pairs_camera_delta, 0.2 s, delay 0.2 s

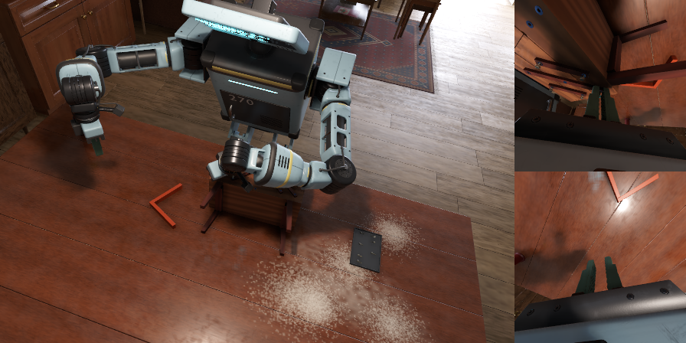R -478 -69 1082, -10 68 73, 50 67 -55, 18. L -115 8 1150, -28 24 93, -87 35 -35, 6. Base. Camera 1019, 9 -68 -73

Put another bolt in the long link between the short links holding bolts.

R: position x=+0 y=+0 z=+0 | L: position x=+0 y=+2 z=+1 grip=+15 | base forward=+0 left=+0 turn_left=+0.0
